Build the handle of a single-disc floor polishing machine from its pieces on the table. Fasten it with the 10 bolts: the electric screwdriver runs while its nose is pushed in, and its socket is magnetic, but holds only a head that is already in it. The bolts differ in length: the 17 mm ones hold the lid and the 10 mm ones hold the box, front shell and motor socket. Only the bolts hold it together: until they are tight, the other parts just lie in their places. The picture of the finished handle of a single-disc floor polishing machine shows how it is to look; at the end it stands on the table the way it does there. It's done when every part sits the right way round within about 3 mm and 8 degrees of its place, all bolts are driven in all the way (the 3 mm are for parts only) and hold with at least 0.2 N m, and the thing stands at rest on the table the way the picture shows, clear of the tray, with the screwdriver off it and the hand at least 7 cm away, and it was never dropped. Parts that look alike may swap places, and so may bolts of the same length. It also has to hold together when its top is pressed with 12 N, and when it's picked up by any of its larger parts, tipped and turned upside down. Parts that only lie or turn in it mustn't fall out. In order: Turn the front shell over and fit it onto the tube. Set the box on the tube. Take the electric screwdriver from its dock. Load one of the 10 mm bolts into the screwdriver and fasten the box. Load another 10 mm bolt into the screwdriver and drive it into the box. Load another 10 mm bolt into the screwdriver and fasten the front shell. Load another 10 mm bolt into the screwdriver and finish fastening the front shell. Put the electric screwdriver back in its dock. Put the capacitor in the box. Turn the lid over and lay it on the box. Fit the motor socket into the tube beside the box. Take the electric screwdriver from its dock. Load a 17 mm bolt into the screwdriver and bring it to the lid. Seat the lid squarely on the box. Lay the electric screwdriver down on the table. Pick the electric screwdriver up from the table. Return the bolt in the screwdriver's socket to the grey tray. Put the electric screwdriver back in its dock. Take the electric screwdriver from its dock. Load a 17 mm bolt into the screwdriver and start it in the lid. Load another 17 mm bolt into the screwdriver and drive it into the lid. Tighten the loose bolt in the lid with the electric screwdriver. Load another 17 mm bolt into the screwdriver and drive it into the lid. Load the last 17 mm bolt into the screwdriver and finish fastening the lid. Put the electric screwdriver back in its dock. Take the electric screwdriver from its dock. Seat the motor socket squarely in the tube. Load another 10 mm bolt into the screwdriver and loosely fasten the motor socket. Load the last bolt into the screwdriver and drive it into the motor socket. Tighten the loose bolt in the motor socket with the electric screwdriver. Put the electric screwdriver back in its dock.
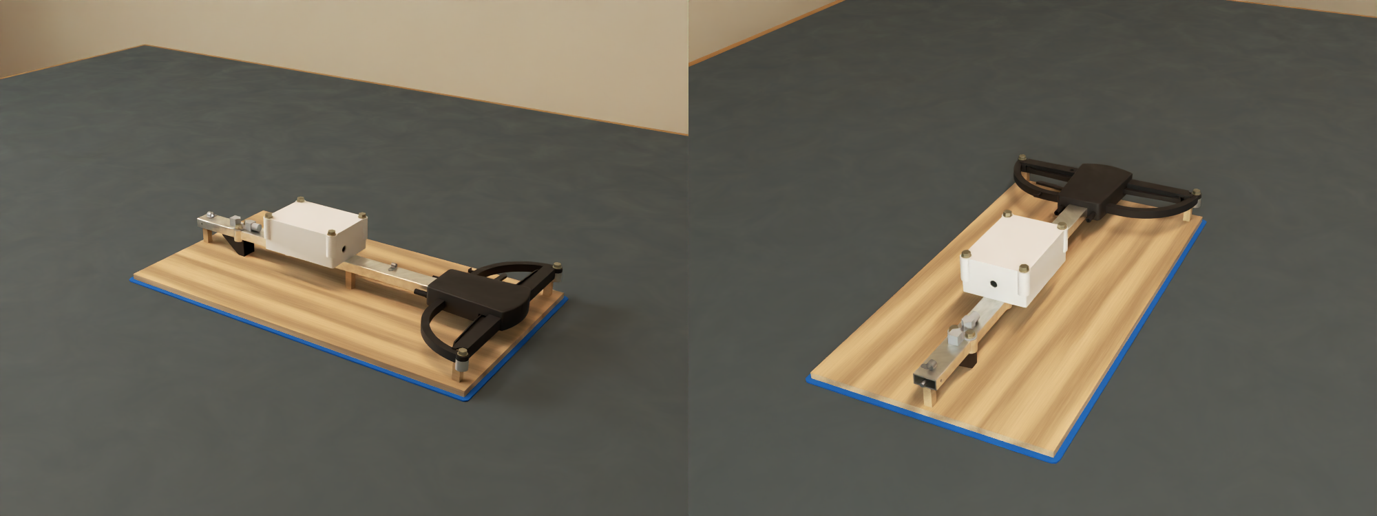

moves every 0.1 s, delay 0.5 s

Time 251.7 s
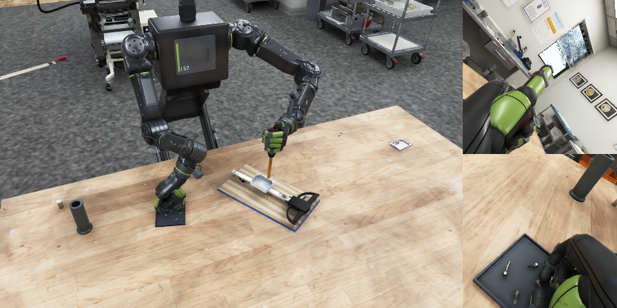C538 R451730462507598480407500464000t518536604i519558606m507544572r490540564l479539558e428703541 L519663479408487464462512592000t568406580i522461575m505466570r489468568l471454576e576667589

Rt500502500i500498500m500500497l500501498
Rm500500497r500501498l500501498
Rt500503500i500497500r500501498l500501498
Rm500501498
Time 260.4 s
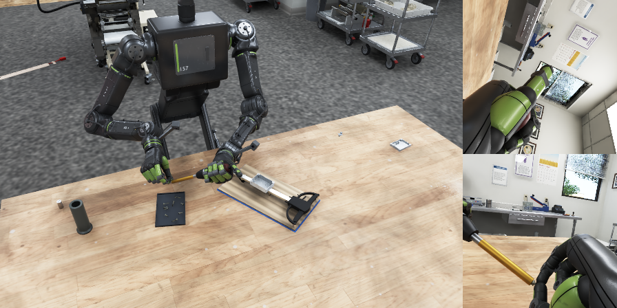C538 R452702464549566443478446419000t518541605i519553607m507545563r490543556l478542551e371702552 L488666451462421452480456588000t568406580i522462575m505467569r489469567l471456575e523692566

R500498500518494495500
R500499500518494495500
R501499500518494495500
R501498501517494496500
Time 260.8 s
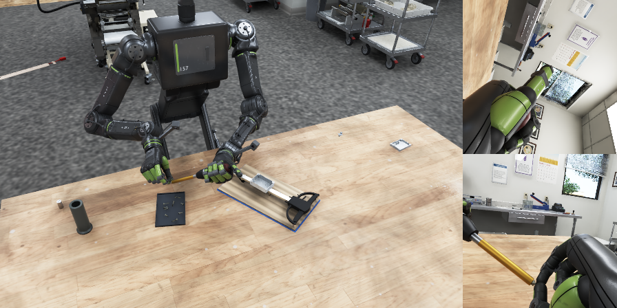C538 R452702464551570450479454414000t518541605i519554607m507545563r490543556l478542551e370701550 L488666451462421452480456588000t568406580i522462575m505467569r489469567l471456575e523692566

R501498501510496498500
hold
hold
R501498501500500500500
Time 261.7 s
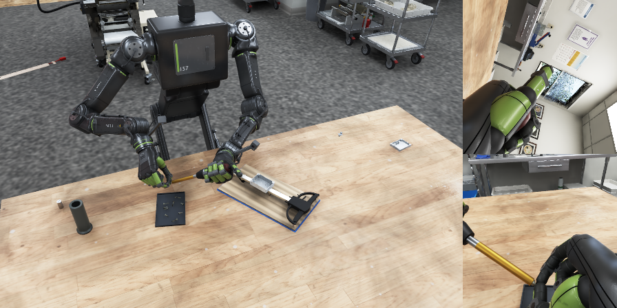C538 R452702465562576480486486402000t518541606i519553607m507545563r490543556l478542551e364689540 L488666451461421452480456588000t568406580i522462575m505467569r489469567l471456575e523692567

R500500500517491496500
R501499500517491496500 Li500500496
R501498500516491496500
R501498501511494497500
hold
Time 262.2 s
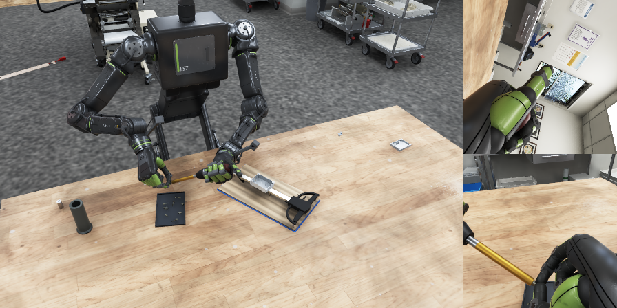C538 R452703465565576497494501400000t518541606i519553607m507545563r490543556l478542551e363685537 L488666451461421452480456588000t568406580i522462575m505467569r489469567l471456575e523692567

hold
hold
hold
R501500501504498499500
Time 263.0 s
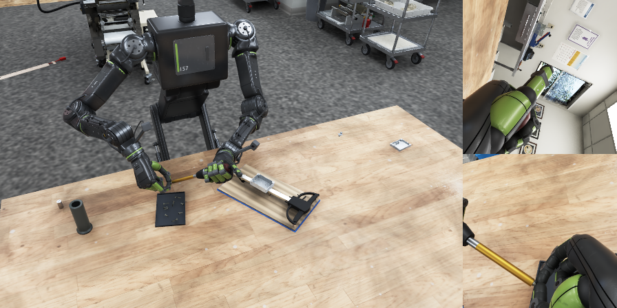C538 R452702466568570521506523403000t518541606i519553607m507545563r490543556l478542551e364681532 L488666451461421452480456588000t568406580i521462574m505467569r489469567l471456575e523692567

R501500501517491496500m500500502r500499502l501499501 Lm501499495
R501499501513493496500m500499503l501499502
Rt500503498i500498498r500499502
Rt500505498i500496498
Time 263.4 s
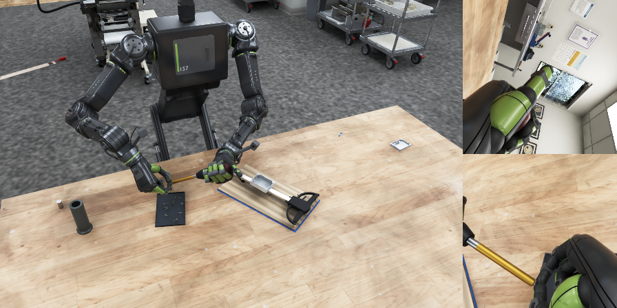C538 R453703466568561541517541411000t518541606i519553607m507545563r490543556l478542551e369680528 L488666451461422452480456588000t568406580i521462574m505467569r489469567l471456575e523692567

Rm500501499r500500499l500500499
Rt501506497i501495497m500501498r500501498
R501499501498502502500
R501498502493507505500t501505497i501496497l500501499
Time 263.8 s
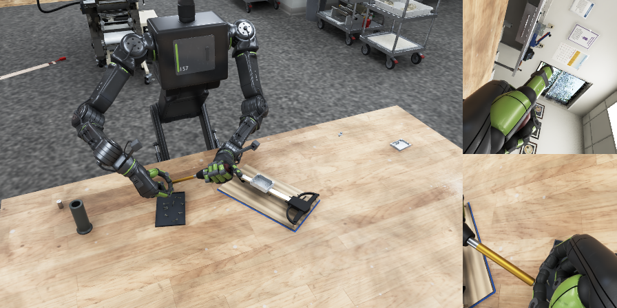C538 R453702467566548558528556422000t518541606i520553607m507544566r490542558l479541553e375679523 L488666451461422452480456588000t568406580i521462574m505467569r489469567l471456575e524692567

R501497503489511508500m500500499
R501497504486513509500
R501496504486513508500i500496498
R501497504487512507500t501504498
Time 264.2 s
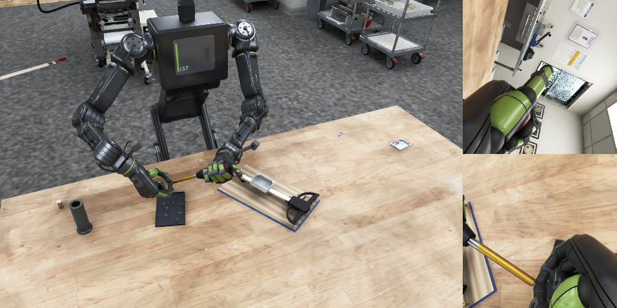C538 R453702467566551555525554420000t518541606i519553607m507545564r490543557l479541552e375679524 L488666451461422452480456588000t568406580i521462574m505467569r489469567l471456575e524692567

R500497503489510505500r499501499
R499498503
R498500503 Lr500499495
R497501502
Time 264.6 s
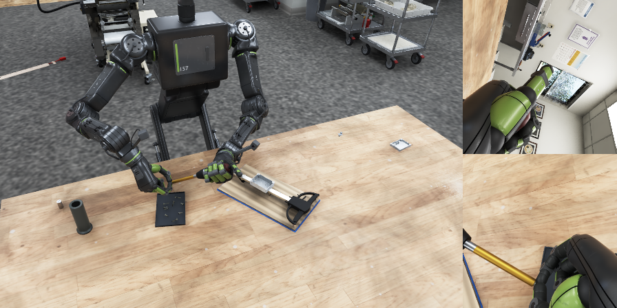C538 R453702467567566534506541409000t518541606i519553607m507545563r490543556l478542551e367678528 L488666451461422452480456588000t568406580i521462574m505467569r489469567l471456575e524692567

hold
R499500502
hold
hold
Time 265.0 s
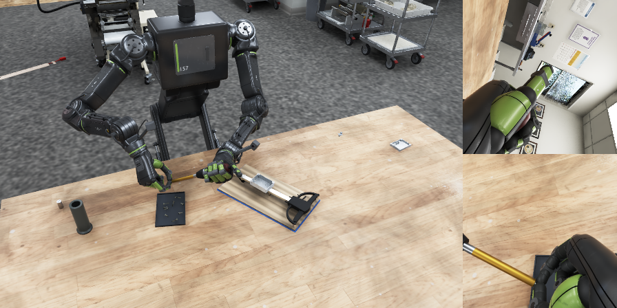C538 R453702467567571521496532405000t519541606i519553607m507545563r489543556l478542551e365678530 L488666451461422452481455587000t568406580i521462574m505467569r489469567l471456575e523692567

hold
hold
hold
hold
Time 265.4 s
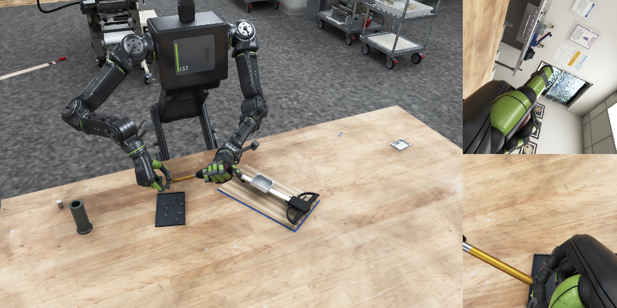C538 R452702467567571521496532405000t519541606i519553607m507545563r489543556l478542551e364678530 L488666451461422452481456587000t568406580i521462574m505467569r489469566l471456575e523692567

hold
Ri501497498
hold
hold
Rt500504497
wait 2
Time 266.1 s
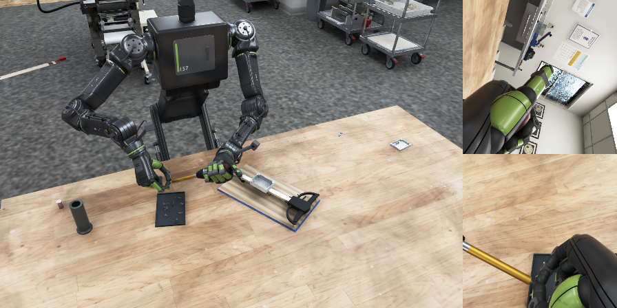C538 R452703467567571521496532405000t519541606i519553607m507545563r489543556l478542551e364678530 L488666451461422452481456587000t568406580i521462574m505467569r489469566l471456575e524692567

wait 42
Rt500505497
hold
hold
hold
hold
hold
hold
hold
hold
hold
hold
hold
hold
hold
hold
Lm500499495
hold
hold
hold
Li500500496
hold
hold
hold
hold
hold
Rt501505497
hold
R501499501t500502499i500498500 L501497501
R500499501t499500500i500499500 L502497501e503497497
R499500501t500498500i500502500 L505495501500499500500
R498500502t500495500i500505500 L509494502500499498500e510496499
R500500503499500501500m500500502r500499501l500499501 L514494506500499494500
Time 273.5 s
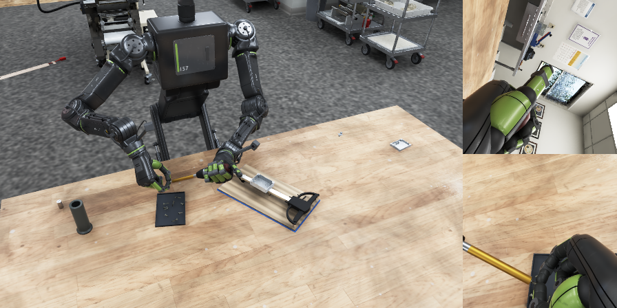C538 R452703467567571521496532405000t518541606i519553607m507545563r489543556l478542551e364678530 L488666451461422452481456587000t568406580i521462574m505467568r489469566l471456575e524692567

R505500504497500502500i499503500m500499505r500500503l500500503 L518495512500498488500
R513500507495501504500t500498500i499502500m500500506r500499504l500499504 L520496517499498484500
R522499510493501506500m499500506r501497505l501497504 L521495519498498481500
R529499511492500508500m499500506r500498506l501498504 L521495520497499480500
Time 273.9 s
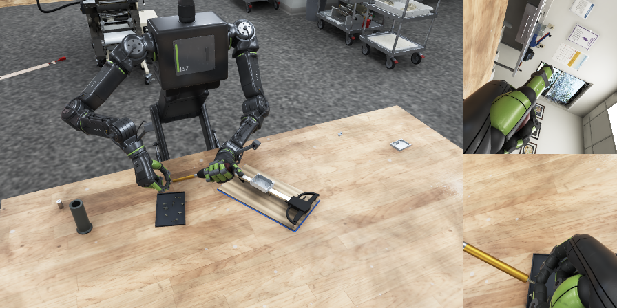C538 R451703467567571521496532405000t518539606i519555607m507545563r489543556l478542551e364678530 L489665451461422451479456587000t568406580i521462574m505467568r489469566l471456575e526691566

R534500511491500509500m500500502l501499503 L520494521497499480500
R535500511490500509500m500500502r500500502e530508487 L520494520497499479500
R533500511490500509500m500500502r500500502l500500502 L519495520496500479500
R532500512490500509500m500500502 L520494520495501480500
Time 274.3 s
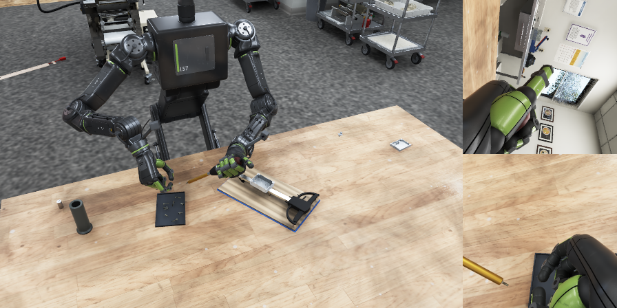C538 R458704470562577515493524403002t518535606i518559607m506544570r490541561l478539556e367680529 L498664458443434451466465587000t568406580i521462574m505467568r489469566l471456575e536694573

R533499512491500510500m500500501 L520494519495502480500
R534499512491500510500 L519494519494502480500
R534500512491500510500 L519493519494503480500
R533500513491500510500e540500492 L518494519494503480500
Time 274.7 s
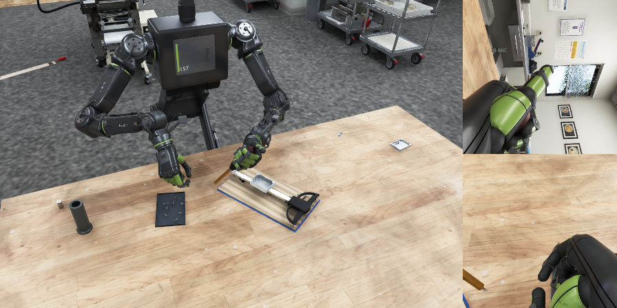C538 R472705474551586503491509401002t518535606i518559607m506544573r490540565l479539559e379684524 L506664466426452453457481588000t568406580i521462574m505468568r489469566l471456575e550691580

R532499512491500510500 L518495517494503482500
R532499511491500510500 L514500514495503486500
R533500512492500510500 L508505510497502491500
R533501511492500510500 L503510505499501495500
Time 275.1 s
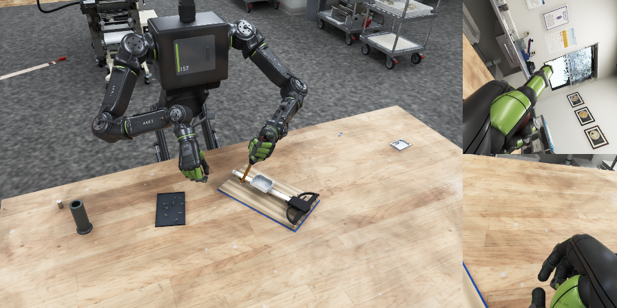C538 R486705478538592491491494401002t518535606i518559607m506544574r490540566l478539560e395687521 L514662474413472459457501590000t568406580i521462574m505468568r489469566l471456575e567678585

R532501511492499510500e541492500 L500512502500501497500m500498495
R526500509494499508500 L499511501
R518499506496500506500 L498508501
R509499504497500503500 L498504501
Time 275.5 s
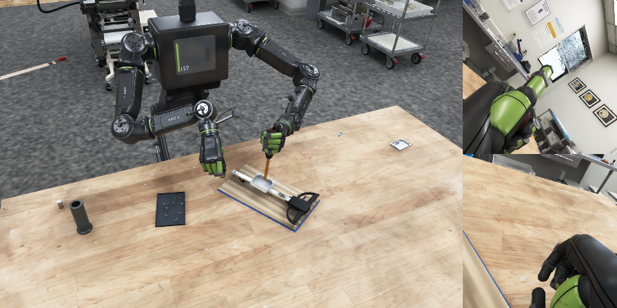C538 R499706483523595480493481402002t518535606i518559607m506544574r490540566l478539560e413686519 L519665479408485463461514591000t568406580i521462574m505468568r489469566l471456575e575668589

R503499502 L498500501500500499500
hold
hold
hold
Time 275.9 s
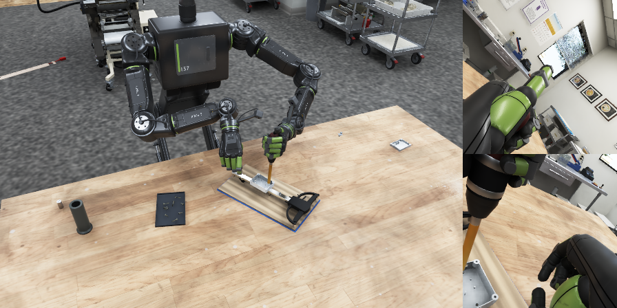C538 R509706485513595472496473404002t518535606i518559607m506544574r490540566l478539560e428683520 L519669479408487463462514591000t568406580i521462574m505468568r489469566l471456575e575669589

hold
hold
hold
hold
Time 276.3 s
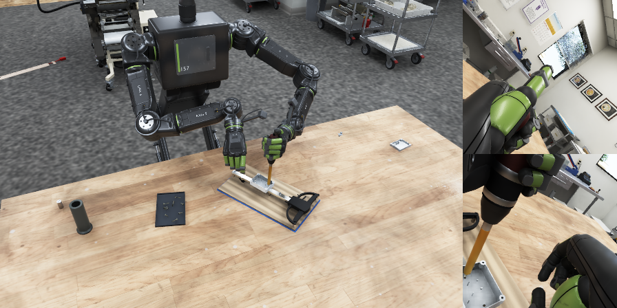C538 R510706486513595471497471404002t518535606i518559607m506544574r490540566l478539560e429683520 L519670479408487463462514591000t568406580i521462574m505468568r489469566l471456575e575669589

hold
hold
hold
hold
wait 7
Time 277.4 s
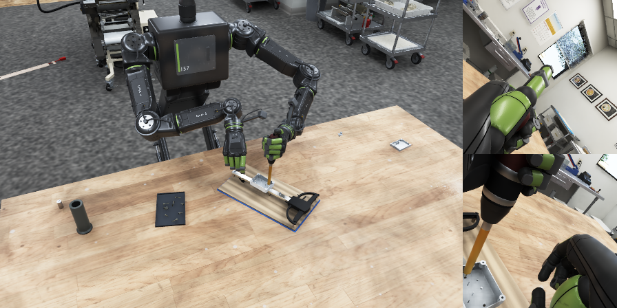C538 R510706486513595471497471404002t518535606i518559607m506544574r490540566l478539560e429683520 L519670479408487463462514591000t568406580i521462574m505468568r489469566l471456575e575669589

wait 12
L499499500
hold
L498500499
hold
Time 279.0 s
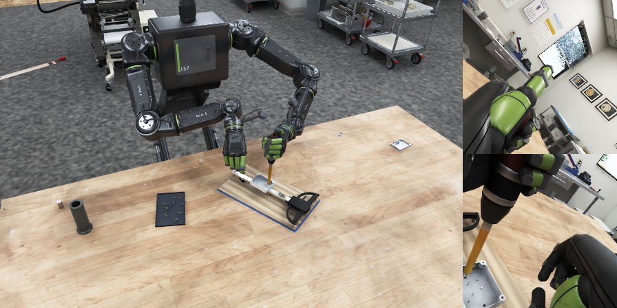C538 R510706486513595471497471404002t518535606i518559607m506544574r490540566l478539560e429683520 L519670479408487463462514591000t568406580i521462574m505468568r489469566l471456575e575669589

L498500500
hold
hold
hold
hold
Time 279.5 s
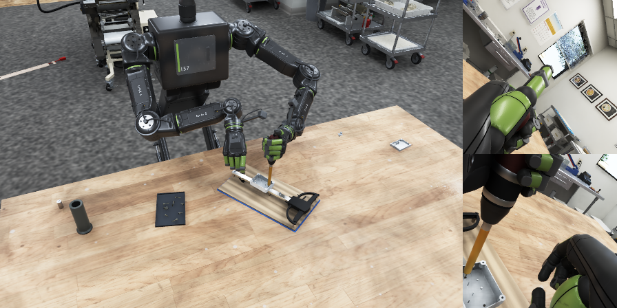C538 R510706486513595471497471404002t518535606i518559607m506544574r490540566l478539560e429683520 L519670479408487463462514591000t568406580i521462574m505468568r489469566l471456575e574669589

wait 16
L499499501
L498501501
L498502501
L498502501
hold
L499502500
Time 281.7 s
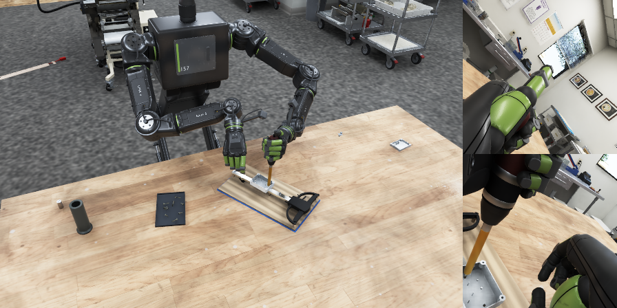C538 R510706486513595471497471404002t518535606i518559607m506544574r490540566l478539560e429683520 L519671479408487463462514591000t568406580i521462574m505468568r489469566l471456575e574669589

hold
hold
hold
hold
hold
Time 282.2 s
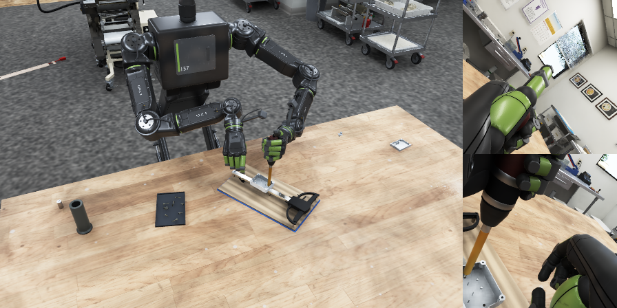C538 R510706486513595471497471404002t518535606i518559607m506544574r490540566l478539560e429683520 L519671479408487464462515591000t568406580i521462574m505468568r489469566l471456575e574669589

hold
hold
hold
L499500501
L499499501
L500498500
L499497501
L499497501
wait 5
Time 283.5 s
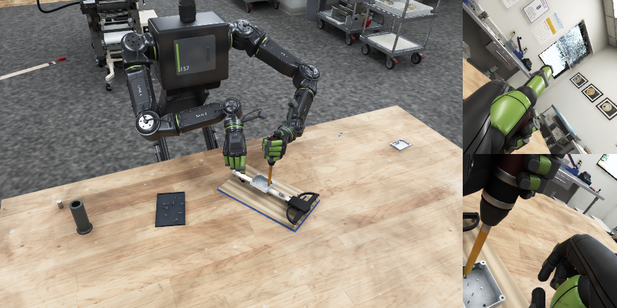C538 R510706485513595471497471404002t518535606i518559607m506544574r490540566l478539560e429683520 L519671479408487463462514591000t568406580i521462574m505468568r489469566l471456575e574669589

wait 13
L498498501
hold
L497498501
L497499501
L497500501
L498500501
L498501501
hold
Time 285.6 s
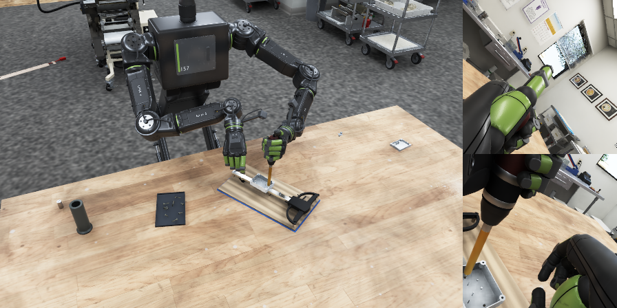C538 R510706486513595471497471404002t518535606i518559607m506544574r490540566l478539560e429683520 L519671479408487463462514591000t568406580i521462574m505468568r489469566l471456575e574669589

hold
hold
hold
hold
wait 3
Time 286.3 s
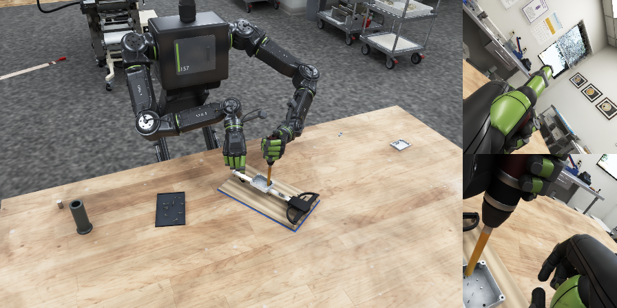C538 R510706486513595471497471404002t518535606i518559607m506544574r490540566l478539560e429683520 L518671479408487464462514591000t568406580i521462574m505468568r489469566l471456575e574670589

hold
hold
L499498501
L500496501
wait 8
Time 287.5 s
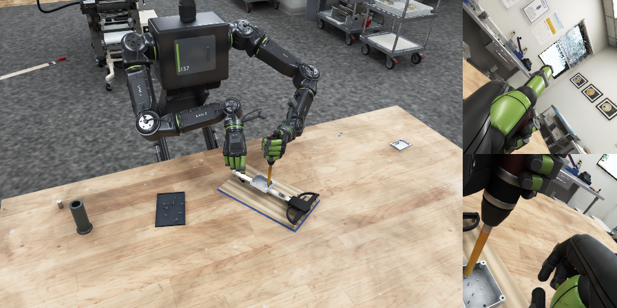C538 R510706486513595471497471404002t518535606i518559607m506544574r490540566l478539560e429683520 L519670479408487463462514591000t568406580i521462574m505468568r489469566l471456575e575669589

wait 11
L498499500
L498500500
L498501501
L499501501
L499501501
L499502501
hold
hold
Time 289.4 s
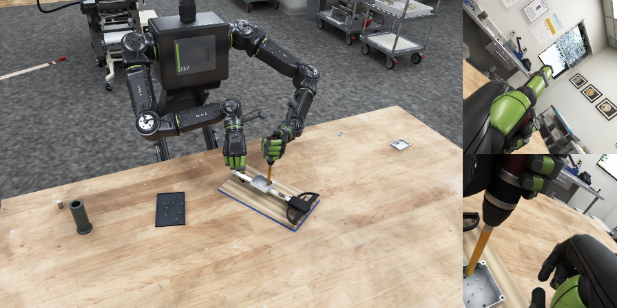C538 R510706486513595471497471404002t518535606i518559607m506544574r490540566l478539560e429683520 L518671479408487463462514591000t568406580i521462574m505468568r489469566l471456575e574670589

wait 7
L499499500
L499498500
L499497501
hold
L499497501
hold
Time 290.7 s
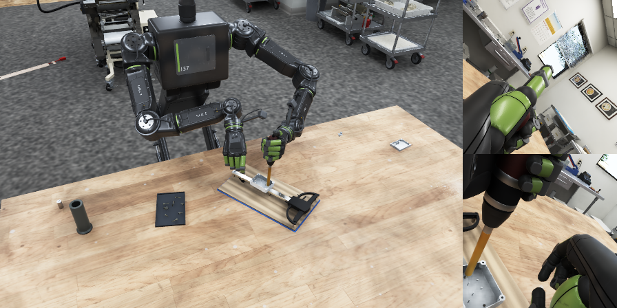C538 R510706486513595471497471404002t518535606i518559607m506544574r490540566l478539560e429683520 L518671479408487464462515591000t568406580i521462574m505468568r489469566l471456575e574669589

hold
hold
hold
hold
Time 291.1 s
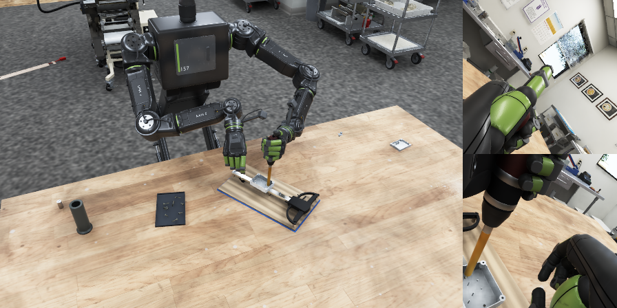C538 R510706486513595471497471404002t518535606i518559607m506544574r490540566l478539560e429683520 L519671479408487463462514591000t568406580i521462574m505468568r489469566l471456575e574670589

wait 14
L499498501
hold
L499499501
L499500501
L499501500
L498501500
hold
hold
hold
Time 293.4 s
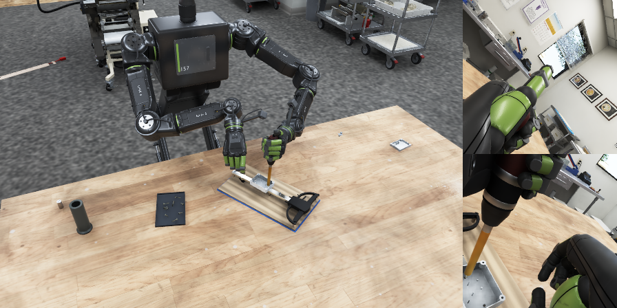C538 R510706486513595471497471404002t518535606i518559607m506544574r490540566l478539560e429683520 L519671479408487463462514591000t568406580i521462574m505468568r489469566l471456575e574670589

L499498501
hold
hold
hold
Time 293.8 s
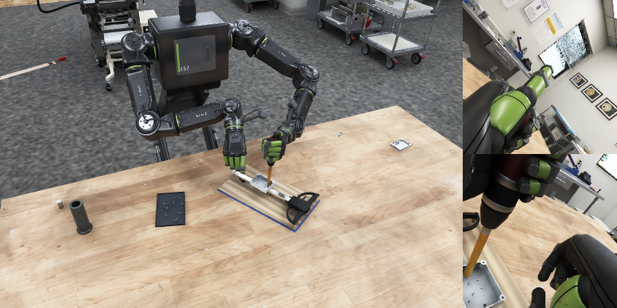C538 R510706486513595471497471404002t518535606i518559607m506544574r490540566l478539560e429683520 L519672479408487463462514591000t568406580i521462574m505468568r489470566l471456575e574670589

hold
hold
hold
hold
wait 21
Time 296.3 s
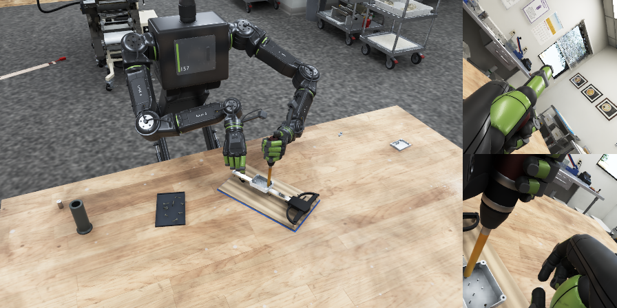C538 R510706486513595471497471404002t518535606i518559607m506544574r490540566l478539560e429683520 L519672479408487463462514591000t568406580i521462574m505468568r489470566l471456575e574670589

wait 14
L498501501
L498507501
L498511501
L499513501
L499511500
L499508500
hold
L500507500
hold
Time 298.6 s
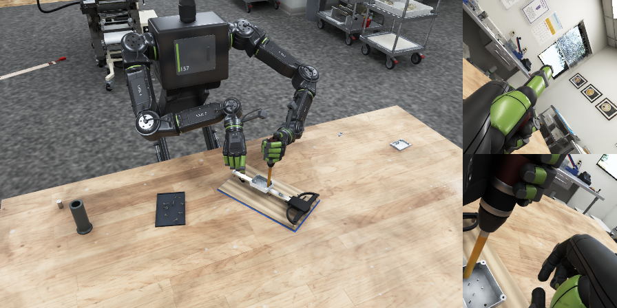C538 R510706486513595471497471404002t518535606i518559607m506544574r490540566l478539560e429683520 L519673479408487464462515591000t568406580i521462574m505468568r489470566l471456575e574671589

hold
L500507501
R499498500 Le496509502
R497494500 L500506501
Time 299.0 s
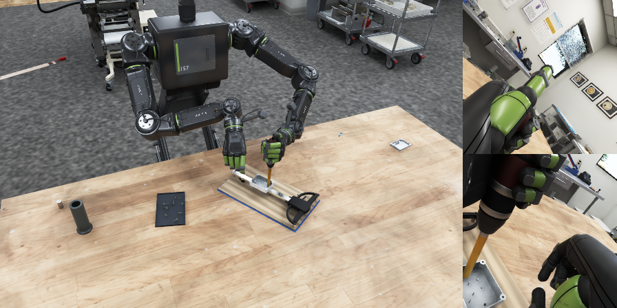C538 R510706486513595471497471404002t518535606i518559607m506544574r490540566l478539560e429683520 L518674479408488464462515591000t568406580i521462574m505468568r489470566l471456575e574670588

R494489499
R490477497502502499500
R485465494503504498500
R479458490505507497500e495483488
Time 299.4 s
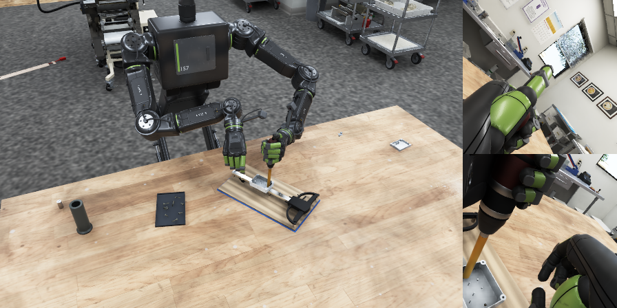C538 R510706486513595471497471404002t518535606i518559607m506544574r490540566l478539560e429683520 L518674479408488464462515591000t568406580i521462574m505468568r489470566l471456575e573671589

R474458487507510496500t500498500i500502500
R467464484508514496500e491482488
R461473482508517496500e482475484
R456486482508520495500e467461478
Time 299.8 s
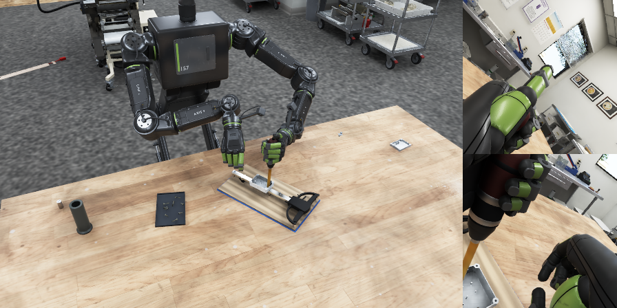C538 R507699485513595472494473404002t518535606i518559607m506544574r490540566l478539560e427680518 L519674479408488464462515591000t568406580i521462574m505468568r489470566l471456575e573672589

R452499483509522495500e460459480
R452512485508523496500e462474489
R456522487507522496500e468491497
R460530490506520496500e471498501
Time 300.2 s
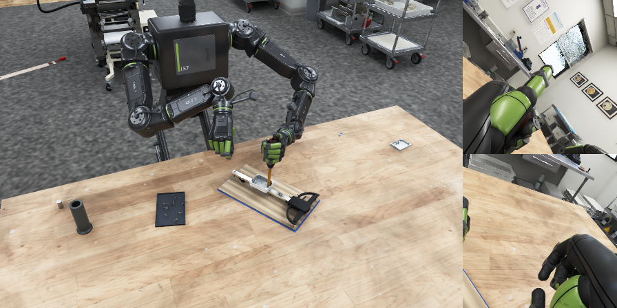C538 R493682478515597480473485405004t518533606i518561607m506544574r490540566l478539560e422671512 L519674479408488464462515591000t568406580i521462574m505468568r489470566l471456575e573672589

R463536493505519497500e472497501
R468541495504516498500e477500502
R474544496503514498500
R481541497502511498500
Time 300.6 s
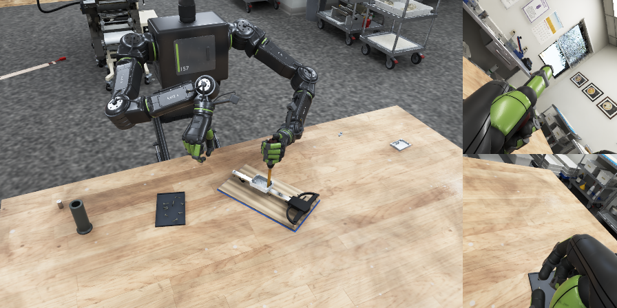C538 R476685472516598486447496415005t518533606i518561607m506544574r490540566l478539560e407660506 L518674479408488463462515591000t568406580i521462574m505468568r489470566l471456575e573672589

R487537499501508499500
R493525500e498509504
R498514501500501500500
R500505500
